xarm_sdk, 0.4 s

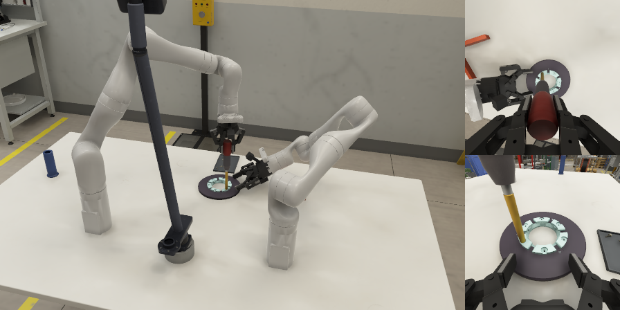R 441 -94 27, -31 83 -47, 94 35 0, 81. L 386 -63 212, 0 1 -100, -38 92 1, 34. Camera -1001 -411 991, 85 20 -49, 24 -97 2
right.set_servo_cartesian([441.0, -94.4, 26.7, 179.9, -62.1, 110.3])
right.set_gripper_position(801)
left.set_servo_cartesian([386.3, -62.7, 211.6, 179.7, 0.4, -157.6])
left.set_gripper_position(341)

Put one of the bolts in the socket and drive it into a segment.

right.set_servo_cartesian([440.8, -94.7, 23.0, 180.0, -61.9, 110.2])
right.set_gripper_position(798)
left.set_servo_cartesian([386.7, -61.8, 206.2, 180.0, 0.3, -157.6])
left.set_gripper_position(241)
